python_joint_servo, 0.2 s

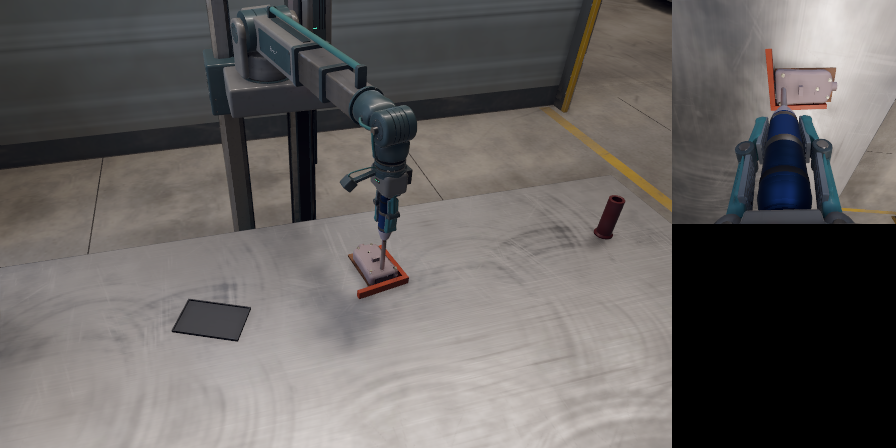R joints -12 91 112 112 0 -91 -88, 717 141 186, 0 0 -100, -98 -18 0, 33. Torso joints 670. Base. Camera 1572 -205 888, -76 21 -62, 26 97 1
arm.servo_j([-0.211, 1.589, 0.112, 0.112, 0.001, -1.590, -1.537])
arm.gripper.move(0.033)
torso.move(0.670)
base.move(0.000, 0.000, 0.000)

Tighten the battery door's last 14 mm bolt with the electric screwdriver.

arm.servo_j([-0.211, 1.578, 0.113, 0.113, -0.001, -1.581, -1.537])
arm.gripper.move(0.000)
